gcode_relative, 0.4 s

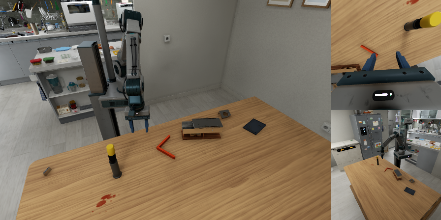R 167 -509 241, 1 -10 -100, -100 6 -1, 58. Base. Camera 246 -1139 811, 6 81 -59, 100 -9 -2

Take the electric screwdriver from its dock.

G91 G1 X-78.8 Y-40.4 Z12.1 A3.4 B0.0 C0.2 S58.4
